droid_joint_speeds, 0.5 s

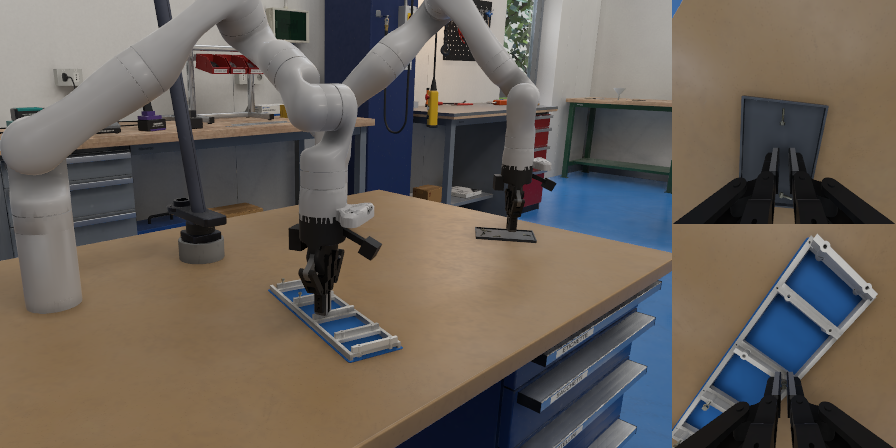R joints 73 57 61 98 -57 62 -148, 445 -24 47, 0 0 -100, 41 -91 -1, 6. L joints -66 45 -27 100 29 42 161, 369 683 42, 0 0 -100, 67 -74 0, 10. Camera 1093 -584 408, -71 65 -26, 67 74 1

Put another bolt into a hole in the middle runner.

[0.00, 0.00, 0.00, 0.00, 0.00, 0.00, 0.00, 1.00, 0.00, 0.00, 0.00, 0.00, 0.00, 0.00, 0.00, 0.88]
